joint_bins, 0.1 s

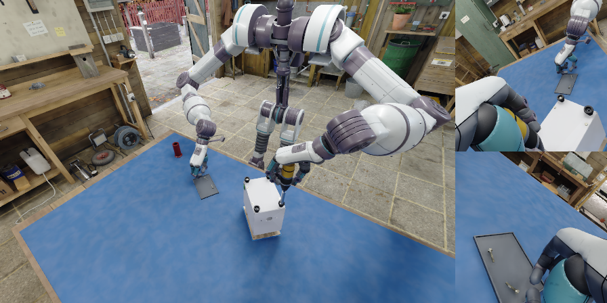R joints 38 48 -66 113 12 -61 63, 557 -147 29, 4 0 -100, 99 13 4, 0, tips 24 44 133, 27 73 135, 8 54 93. L joints 46 59 -30 102 95 -77 -42, 611 328 326, 1 -3 -100, -35 94 -3, 26, tips 22 -33 153, 33 -77 154, 9 -82 154. Torso joints 566. Base. Camera 1087 481 843, -60 -49 -64, -60 80 -5

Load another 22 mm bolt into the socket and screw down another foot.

128 128 128 128 128 128 128 1 128 128 128 128 128 128 128 128 128 127 128 128 128 128 128 127 25 128 128 128 128 128 128 128 128 128 128 128 128 128
